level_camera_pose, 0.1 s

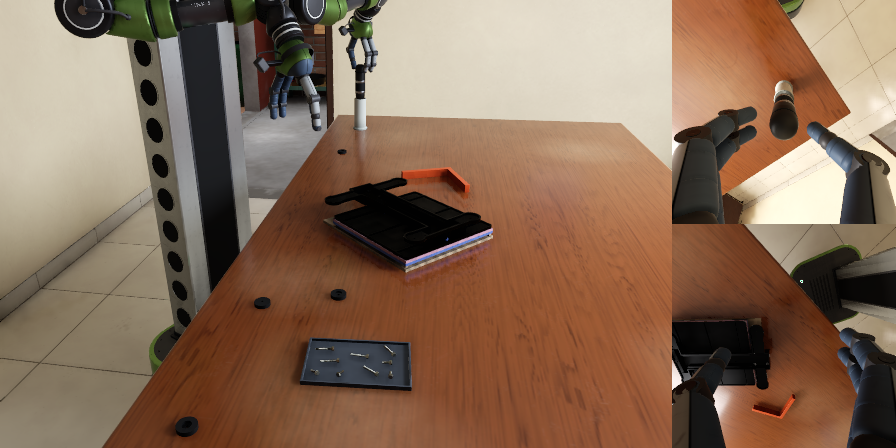R -87 291 1145, 0 100 0, -63 0 77, 120, tips 0 -69 145, 12 68 147, -12 68 147. L 74 305 1842, 0 100 0, -57 0 82, 55, tips 0 34 144, 12 -37 146, -12 -38 146. Base. Camera 511, -1 42 91, 100 2 0
R478573536500600500437500577120t500500500i500500500m500500500 L519576711500600500443500582055t500500500i500500500m500500500 B500500500

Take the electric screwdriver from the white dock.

L518586710500600500443500582068t500510501i500494500m500495500
